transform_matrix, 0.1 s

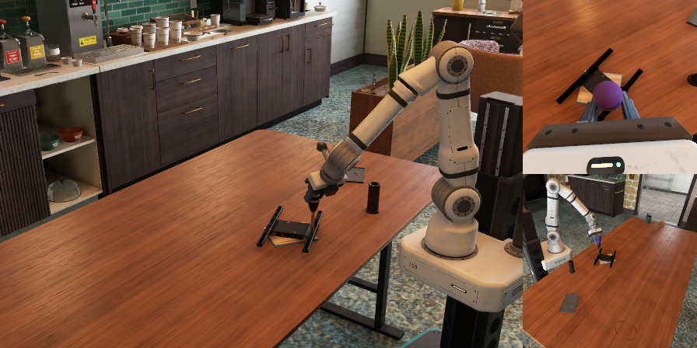R 314 -323 155, -10 -61 -79, -99 17 0, 37. Base. Camera 1498 866 930, -59 -71 -39, -77 64 0
matrix: -0.129 -0.986 -0.103 0.314 -0.776 0.165 -0.608 -0.323 0.617 0.001 -0.787 0.155; gripper: 0.037
base: 0.000 0.000 0.000

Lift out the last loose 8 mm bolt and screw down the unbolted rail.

matrix: -0.129 -0.986 -0.103 0.314 -0.777 0.165 -0.607 -0.324 0.616 0.002 -0.788 0.152; gripper: 0.027
